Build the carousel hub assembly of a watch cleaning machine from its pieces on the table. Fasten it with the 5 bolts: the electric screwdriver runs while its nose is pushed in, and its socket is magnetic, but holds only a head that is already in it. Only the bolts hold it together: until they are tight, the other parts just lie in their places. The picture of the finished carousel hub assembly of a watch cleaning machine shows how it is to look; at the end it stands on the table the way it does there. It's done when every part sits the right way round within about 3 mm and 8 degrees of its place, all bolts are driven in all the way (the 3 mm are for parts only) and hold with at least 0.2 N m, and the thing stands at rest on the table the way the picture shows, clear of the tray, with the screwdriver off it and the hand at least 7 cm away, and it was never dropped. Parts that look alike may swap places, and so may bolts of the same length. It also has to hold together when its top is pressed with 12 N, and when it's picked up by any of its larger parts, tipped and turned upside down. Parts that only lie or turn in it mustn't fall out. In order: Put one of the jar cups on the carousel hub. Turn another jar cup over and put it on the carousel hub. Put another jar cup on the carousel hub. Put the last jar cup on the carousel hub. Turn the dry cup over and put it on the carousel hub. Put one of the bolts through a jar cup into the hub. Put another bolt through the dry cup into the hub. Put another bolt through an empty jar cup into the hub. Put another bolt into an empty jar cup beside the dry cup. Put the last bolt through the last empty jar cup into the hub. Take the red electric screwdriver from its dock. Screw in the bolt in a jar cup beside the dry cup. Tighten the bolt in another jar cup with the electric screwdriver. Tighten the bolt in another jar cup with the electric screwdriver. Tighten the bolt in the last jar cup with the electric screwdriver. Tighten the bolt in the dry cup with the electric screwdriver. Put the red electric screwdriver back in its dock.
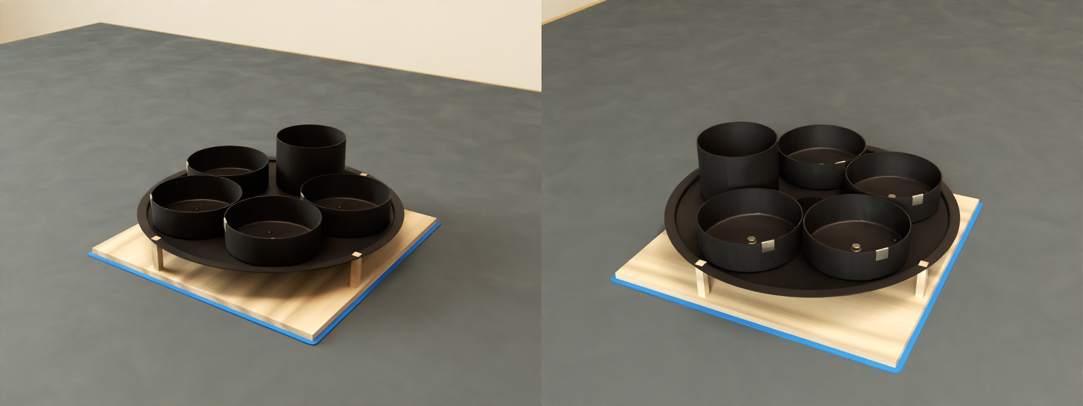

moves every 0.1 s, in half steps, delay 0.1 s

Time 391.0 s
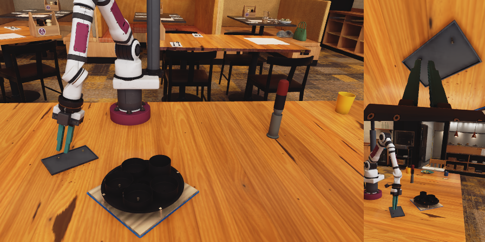C526 R414621437474596493596526496013

R504498500515450533500
R504498500517448534500
R504498500520448535500
R504498500523450538500
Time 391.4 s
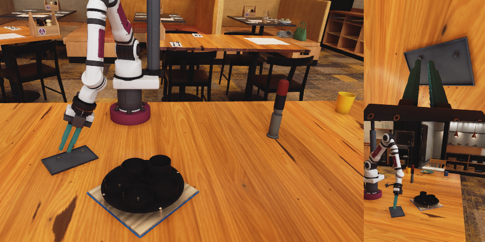C526 R415621438455589489582546533013

R504498500526450539500
R505498502528452538500
R507498501530456539500
R507498501533458540500
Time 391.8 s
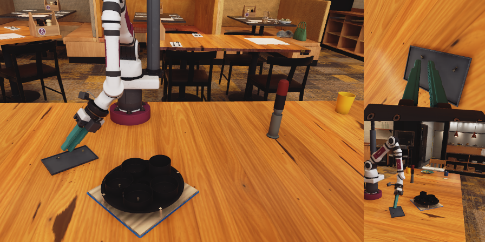C526 R416621438437576484549555568013

R507498501536460541500
R508498503537464540500
R508498503540466541500
R507496501543468542500
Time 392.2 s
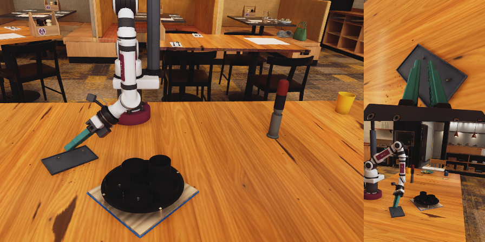C526 R418620439422559480510543590013

R507496501540472541500
R507498501539478538500
R505502502531482530500
R503508503521488519500
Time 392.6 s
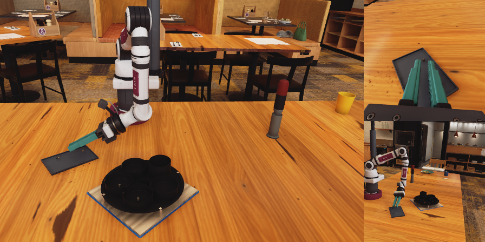C526 R419619439411540477481513597013

R501510502511494510500
R500506500504498505500
R500502500503500501500
hold
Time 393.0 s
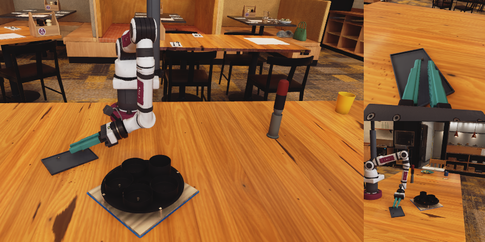C526 R419621440409533476474500597013

R500500500500500500500
hold
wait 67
R497502497500498500500
R487506495500496500500
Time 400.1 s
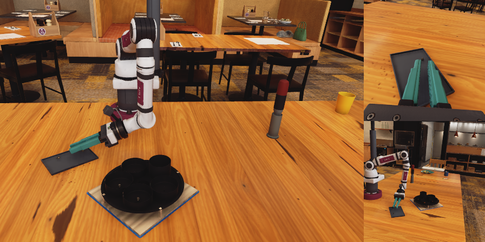C526 R419621440409533476474500597013

R477510493500494500500
R471512489
R471514489500496500500
R472512491
